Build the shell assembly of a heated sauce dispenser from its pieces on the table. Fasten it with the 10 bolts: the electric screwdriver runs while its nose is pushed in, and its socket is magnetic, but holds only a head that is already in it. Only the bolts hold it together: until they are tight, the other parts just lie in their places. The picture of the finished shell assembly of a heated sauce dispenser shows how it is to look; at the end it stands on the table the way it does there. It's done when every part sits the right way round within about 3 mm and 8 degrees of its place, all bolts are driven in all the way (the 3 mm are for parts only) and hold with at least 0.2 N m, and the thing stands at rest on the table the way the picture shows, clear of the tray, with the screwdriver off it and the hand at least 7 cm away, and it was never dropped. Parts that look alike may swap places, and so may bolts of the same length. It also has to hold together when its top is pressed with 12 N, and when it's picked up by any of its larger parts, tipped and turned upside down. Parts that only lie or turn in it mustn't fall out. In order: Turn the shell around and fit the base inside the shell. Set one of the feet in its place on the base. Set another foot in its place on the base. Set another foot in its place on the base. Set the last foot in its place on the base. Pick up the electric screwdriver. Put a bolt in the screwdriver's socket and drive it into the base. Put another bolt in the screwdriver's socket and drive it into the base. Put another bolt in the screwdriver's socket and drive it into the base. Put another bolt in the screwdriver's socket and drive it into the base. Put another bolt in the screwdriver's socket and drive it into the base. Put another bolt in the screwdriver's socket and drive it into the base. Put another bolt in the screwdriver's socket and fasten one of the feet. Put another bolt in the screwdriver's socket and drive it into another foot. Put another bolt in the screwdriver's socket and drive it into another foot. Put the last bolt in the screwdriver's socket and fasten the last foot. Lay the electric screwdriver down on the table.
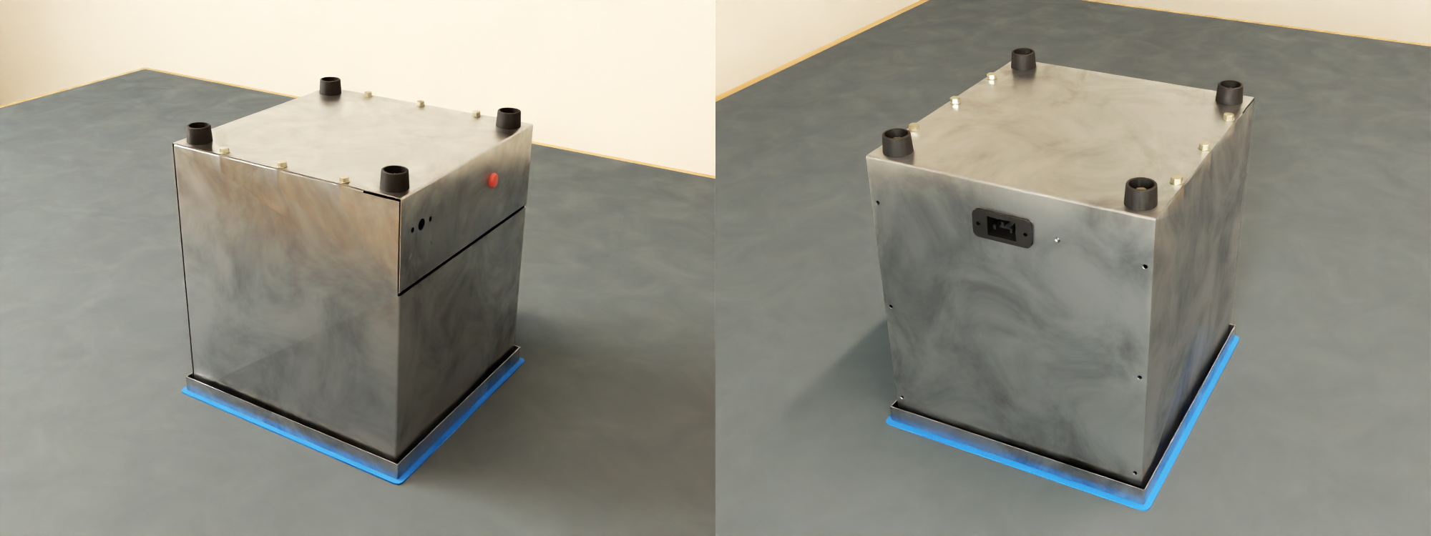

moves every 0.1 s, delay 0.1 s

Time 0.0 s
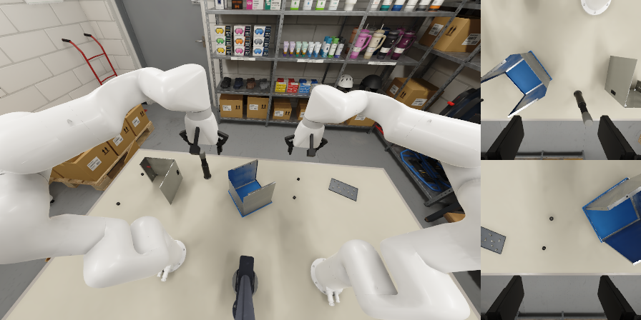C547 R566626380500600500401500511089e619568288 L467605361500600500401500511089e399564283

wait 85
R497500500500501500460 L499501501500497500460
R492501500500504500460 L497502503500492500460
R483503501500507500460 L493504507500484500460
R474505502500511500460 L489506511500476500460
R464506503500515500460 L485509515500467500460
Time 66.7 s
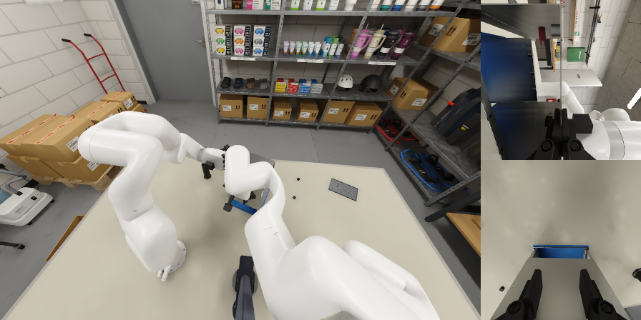C547 R498654340502600504409500541048e540590240 L493637371591499458499400500000e434566321

L501499502500499499500
L502499502499499500500
L502498502
L502498502
hold
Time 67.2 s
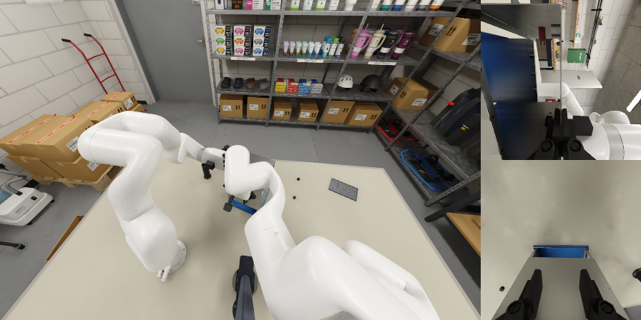C547 R498654340502600504409500541048e540590240 L494637371591500459500400502000e434565321

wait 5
L501500502
L501502502
L501504502
L501506501
L501506501
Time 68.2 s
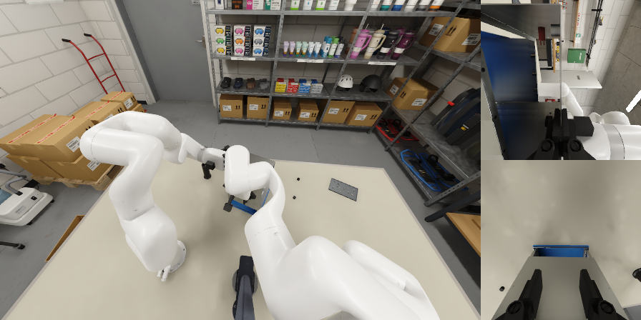C547 R498654340502600504409500541048e540590240 L494638371591499459500400502000e435566322

L501507501
L501507501
L500499500500500499500
L501496501500500500500
hold
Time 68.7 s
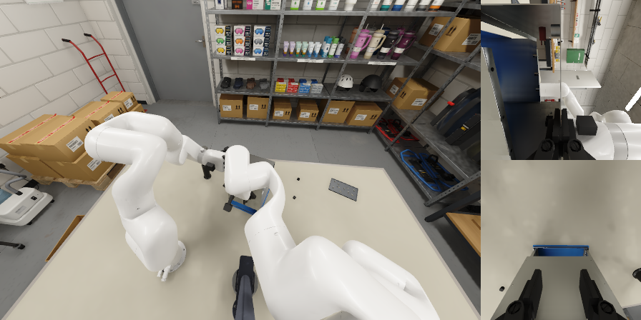C547 R498654340502600504409500541048e540590240 L494640371591498459498400502000e436567323

L501499501
hold
hold
hold
hold
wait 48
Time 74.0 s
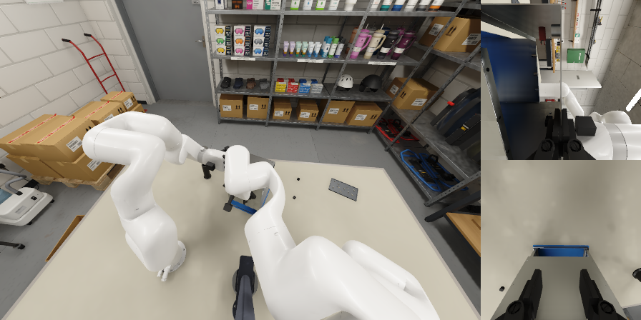C547 R498654340502600504409500541048e540590240 L494639371591498459499400502000e435566323

hold
hold
L501499502
L501498502
L501497503501499500500
L501496503
hold
hold
hold
L500497504
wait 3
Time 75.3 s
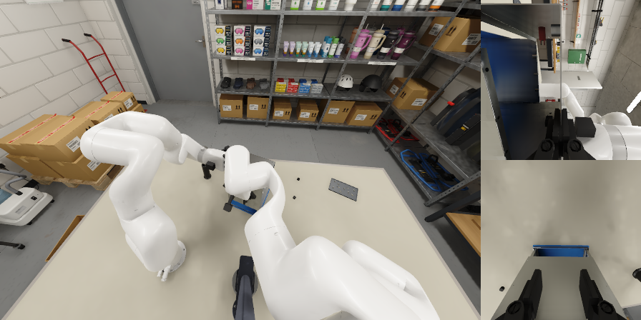C547 R498654340502600504409500541048e540590240 L494639371591500459501400502000e435566322

L500497503
hold
hold
L500500502
L500502502
L500504502
